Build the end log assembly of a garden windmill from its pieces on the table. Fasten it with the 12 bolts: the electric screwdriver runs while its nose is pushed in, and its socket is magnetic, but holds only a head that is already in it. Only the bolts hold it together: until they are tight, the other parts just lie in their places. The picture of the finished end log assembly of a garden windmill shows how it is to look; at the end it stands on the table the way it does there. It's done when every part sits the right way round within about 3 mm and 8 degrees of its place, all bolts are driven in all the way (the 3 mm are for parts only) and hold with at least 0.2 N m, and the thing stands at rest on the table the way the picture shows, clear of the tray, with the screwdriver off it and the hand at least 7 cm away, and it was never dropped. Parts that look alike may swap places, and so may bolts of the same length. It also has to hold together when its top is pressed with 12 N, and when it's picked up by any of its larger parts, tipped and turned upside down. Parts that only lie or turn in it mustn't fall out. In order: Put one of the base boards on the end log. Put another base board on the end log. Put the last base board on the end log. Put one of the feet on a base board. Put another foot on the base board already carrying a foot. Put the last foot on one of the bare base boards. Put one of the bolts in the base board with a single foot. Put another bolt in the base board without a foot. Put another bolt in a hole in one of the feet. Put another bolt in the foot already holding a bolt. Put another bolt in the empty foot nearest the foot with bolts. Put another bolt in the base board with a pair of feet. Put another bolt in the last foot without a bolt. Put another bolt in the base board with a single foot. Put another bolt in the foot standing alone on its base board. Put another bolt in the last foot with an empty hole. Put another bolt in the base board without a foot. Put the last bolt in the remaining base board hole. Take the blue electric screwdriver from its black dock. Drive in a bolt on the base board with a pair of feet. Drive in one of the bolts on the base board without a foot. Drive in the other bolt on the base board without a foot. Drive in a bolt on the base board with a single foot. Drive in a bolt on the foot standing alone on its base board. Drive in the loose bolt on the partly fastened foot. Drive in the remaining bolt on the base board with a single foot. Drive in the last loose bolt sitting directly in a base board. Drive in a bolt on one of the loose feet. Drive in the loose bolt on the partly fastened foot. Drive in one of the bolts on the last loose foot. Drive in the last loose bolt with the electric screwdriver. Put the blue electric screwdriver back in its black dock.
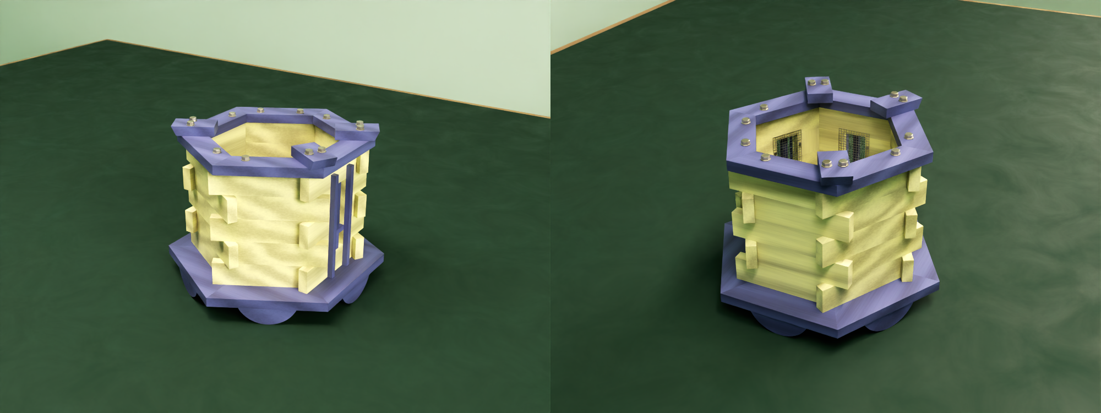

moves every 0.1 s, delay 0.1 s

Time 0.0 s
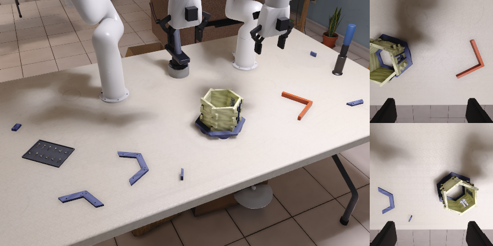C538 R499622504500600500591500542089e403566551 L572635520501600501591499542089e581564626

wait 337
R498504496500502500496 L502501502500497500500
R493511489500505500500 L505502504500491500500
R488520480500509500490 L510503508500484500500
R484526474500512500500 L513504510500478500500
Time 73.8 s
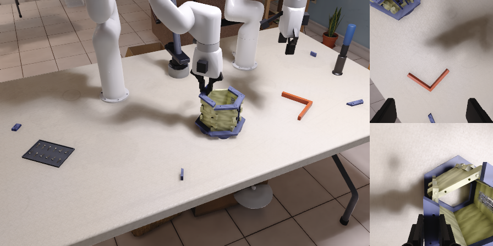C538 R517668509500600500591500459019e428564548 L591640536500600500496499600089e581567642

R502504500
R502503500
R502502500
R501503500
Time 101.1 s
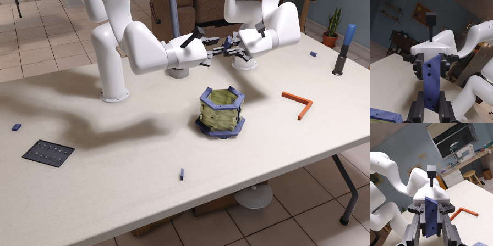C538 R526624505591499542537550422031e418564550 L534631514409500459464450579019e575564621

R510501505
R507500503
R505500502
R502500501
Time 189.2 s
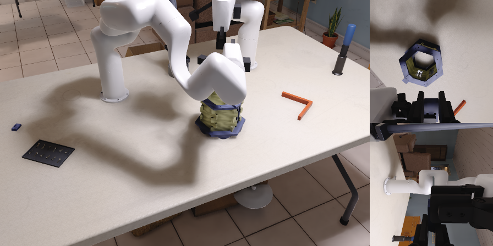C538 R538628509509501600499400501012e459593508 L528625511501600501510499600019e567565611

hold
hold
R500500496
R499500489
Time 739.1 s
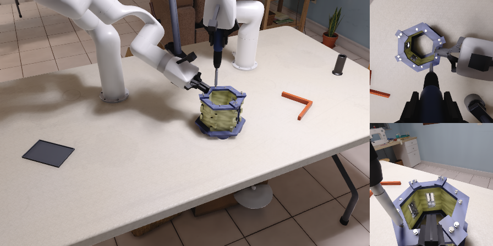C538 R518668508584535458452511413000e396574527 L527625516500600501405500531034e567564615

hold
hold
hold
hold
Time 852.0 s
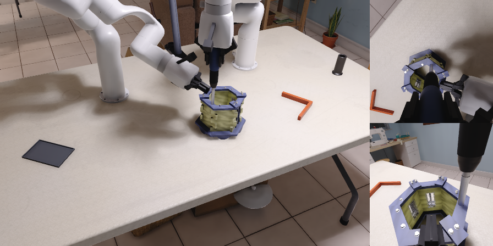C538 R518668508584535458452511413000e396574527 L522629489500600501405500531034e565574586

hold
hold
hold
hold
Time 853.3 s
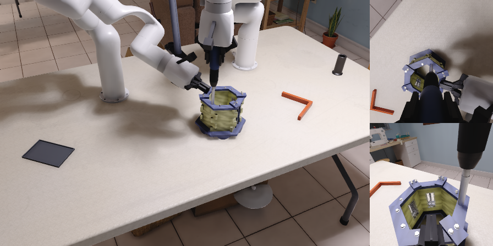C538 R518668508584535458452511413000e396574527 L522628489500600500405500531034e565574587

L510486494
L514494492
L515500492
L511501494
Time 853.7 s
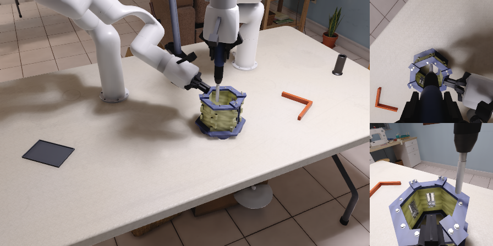C538 R518668508584535458452511413000e396574527 L526624487500600501405500531034e565575585

L505503497
hold
hold
L500499500
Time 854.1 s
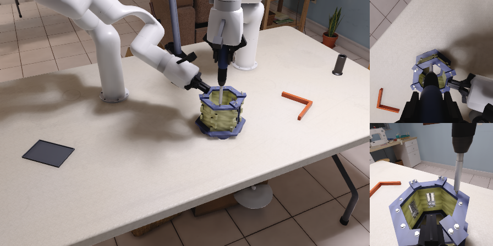C538 R518668508584535458452511413000e396574527 L528625486500600501405500531034e566575584

hold
hold
hold
hold
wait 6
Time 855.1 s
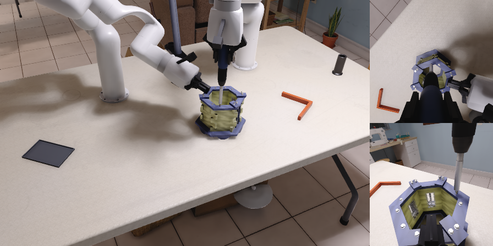C538 R518668508584535458452511413000e396574527 L528625486500600501405500531034e566575585

hold
hold
hold
hold
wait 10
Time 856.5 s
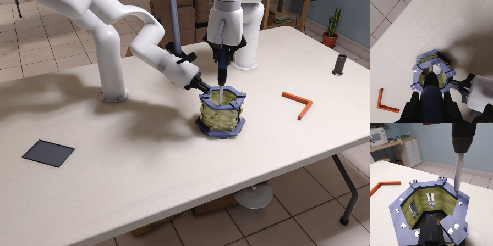C538 R518668508584535458452511413000e396574527 L528625486500600501405500531034e566575585

hold
hold
hold
hold
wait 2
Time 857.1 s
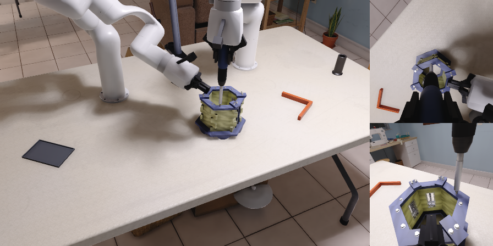C538 R518668508584535458452511413000e396574527 L528625486500600501405500531034e566575585

hold
hold
hold
hold
hold
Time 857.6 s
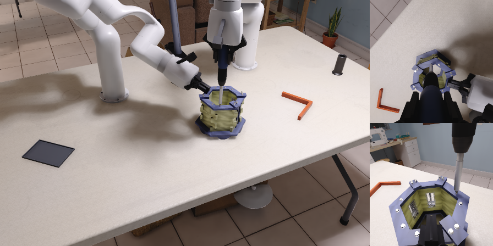C538 R518668508584535458452511413000e396574527 L528625486500600501405500531034e566575585

hold
hold
hold
hold
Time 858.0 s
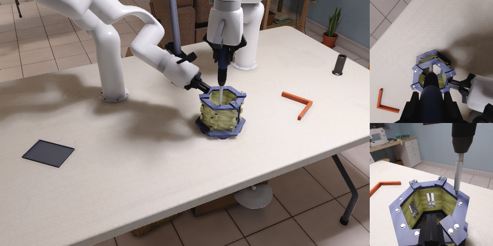C538 R518668508584535458452511413000e396574527 L528625486500600501405500531034e566575585

hold
hold
hold
hold
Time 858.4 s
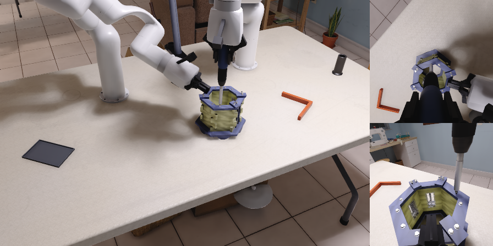C538 R518668508584535458452511413000e396574527 L528625486500600501405500531034e566575585

hold
hold
hold
L499500500
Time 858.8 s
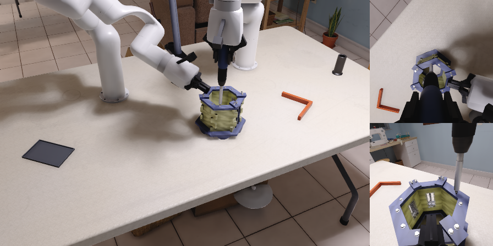C538 R518668508584535458452511413000e396574527 L528625486500600501405500531034e566575585

hold
L500501500
L500501500
L500501500
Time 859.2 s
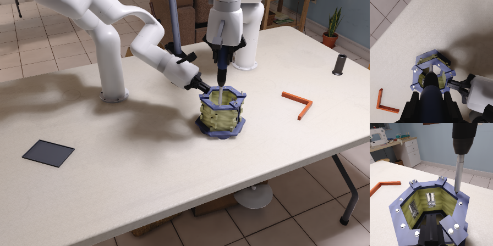C538 R518668508584535458452511413000e396574527 L528626486500600501405500531034e566575585

L500500500
L500501500
hold
hold
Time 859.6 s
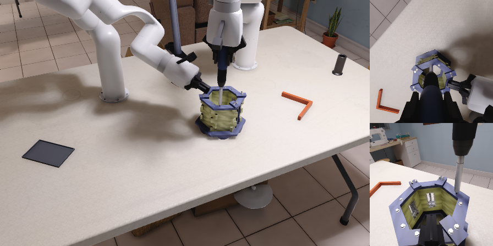C538 R518668508584535458452511413000e396574527 L528626486500600501405500531034e566575585

L500502500
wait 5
L500501500
hold
hold
L500500500
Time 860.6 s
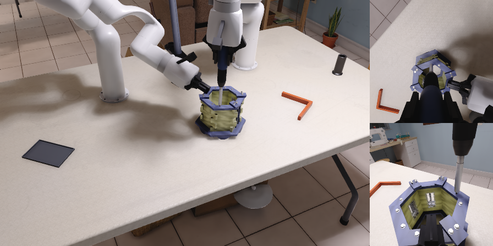C538 R518668508584535458452511413000e396574527 L528626486500600501405500531034e566575585

hold
hold
hold
hold
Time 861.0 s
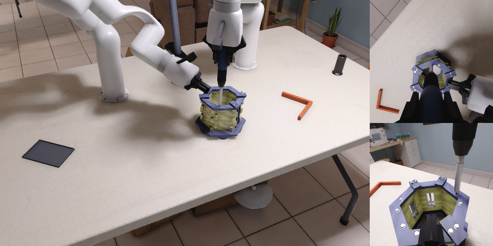C538 R518668508584535458452511413000e396574527 L528626486500600501405500531034e566575585

L500499500
hold
hold
hold
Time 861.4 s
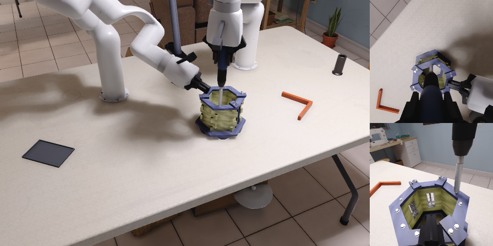C538 R518668508584535458452511413000e396574527 L528626486500600501405500531034e566575585

L500499500
L500499500
hold
L500499500
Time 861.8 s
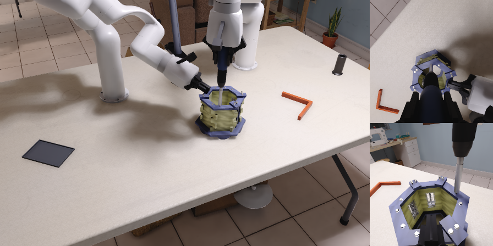C538 R518668508584535458452511413000e396574527 L528627486500600501405500531034e566575585

hold
L500500500
hold
L500500500
hold
hold
L500501500
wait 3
L500500500
hold
hold
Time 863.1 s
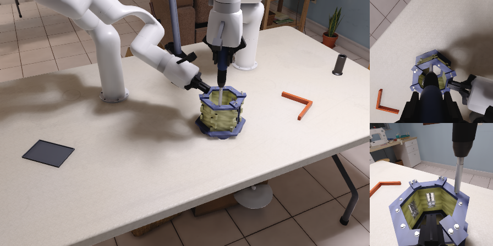C538 R518668508584535458452511413000e396574527 L528627486500600501405500531034e566575585

hold
hold
hold
hold
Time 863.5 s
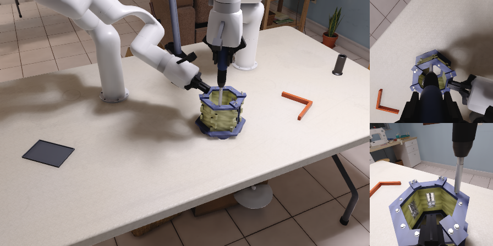C538 R518668508584535458452511413000e396574527 L528627486500600501405500531034e566575585

hold
L501500500
L502500500
hold
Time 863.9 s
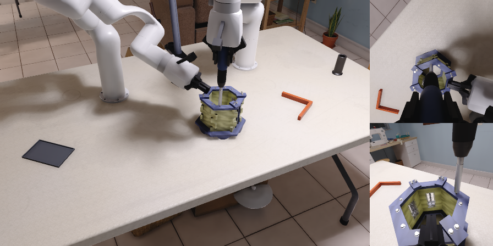C538 R518668508584535458452511413000e396574527 L528627486500600501405500531034e566575585

L502500500
hold
hold
L499500500
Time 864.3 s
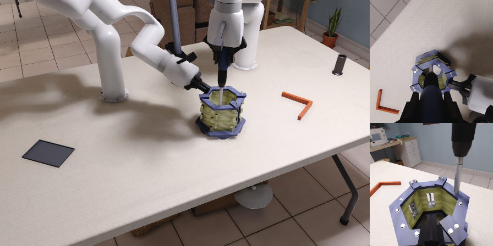C538 R518668508584535458452511413000e396574527 L529627486499600501405499532034e566574585

L498500500
hold
hold
hold
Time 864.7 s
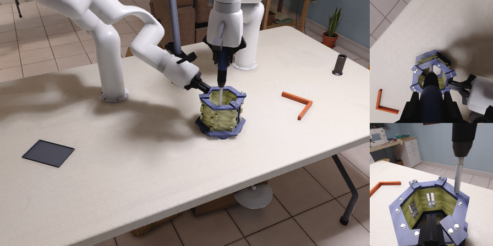C538 R518668508584535458452511413000e396574527 L528627486500600501405500531034e566575585

hold
hold
hold
hold
hold
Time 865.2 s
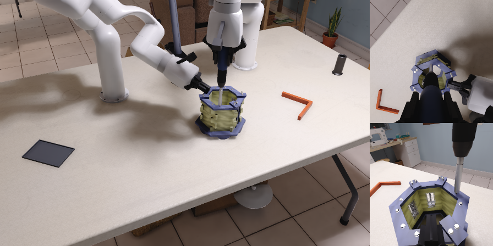C538 R518668508584535458452511413000e396574527 L528627486500600501405500531034e566575585

hold
hold
hold
hold
hold
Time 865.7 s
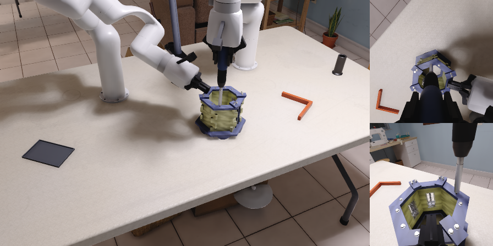C538 R518668508584535458452511413000e396574527 L528627486500600501405500531034e566575585

hold
hold
hold
hold
hold
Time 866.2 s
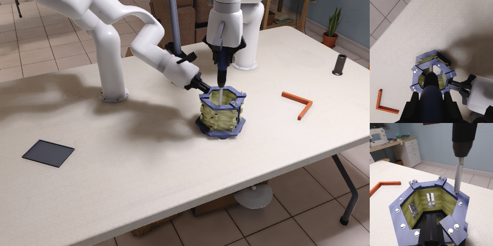C538 R518668508584535458452511413000e396574527 L528627486500600501405500531034e566575585

hold
hold
hold
hold
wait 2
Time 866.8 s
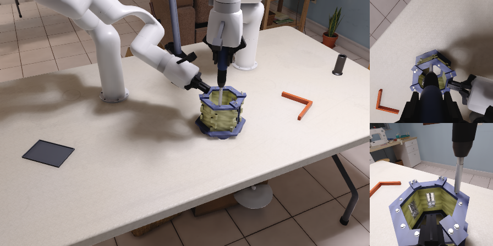C538 R518668508584535458452511413000e396574527 L528627486500600501405500531034e566575585

hold
hold
hold
hold
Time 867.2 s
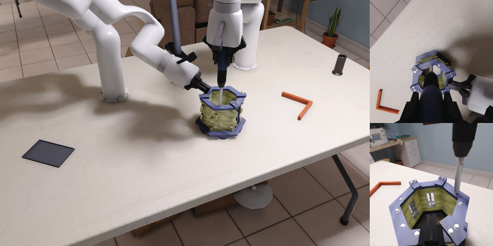C538 R518668508584535458452511413000e396574527 L528627486500600501405500531034e566575585

hold
hold
hold
hold
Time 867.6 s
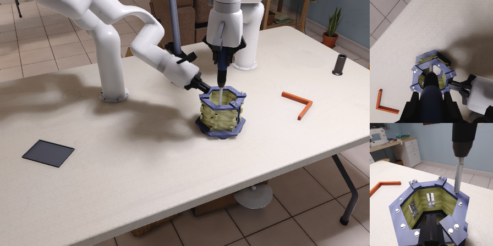C538 R518668508584535458452511413000e396574527 L528627486500600501405500531034e566575585

hold
hold
hold
hold
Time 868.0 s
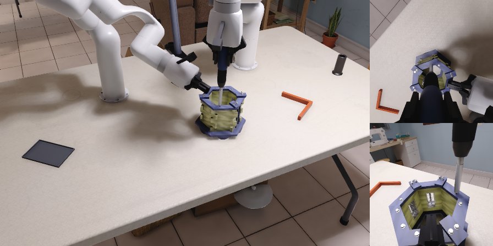C538 R518668508584535458452511413000e396574527 L528627486500600501405500531034e566575585

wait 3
L500502500
L500504500
L500505501
L500506501
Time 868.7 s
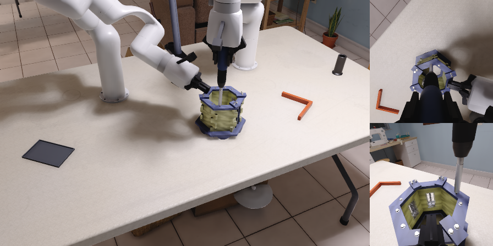C538 R518668508584535458452511413000e396574527 L528627486500600501405500531034e566575585

L500506500
hold
L500506500
L500506501
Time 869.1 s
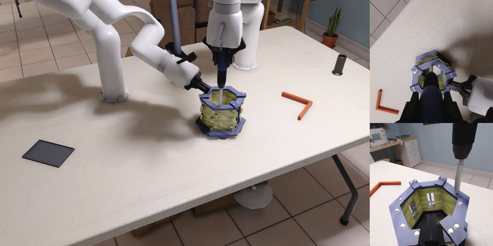C538 R518668508584535458452511413000e396574527 L528628486500600500405500531034e566575585

L500507500
hold
hold
hold
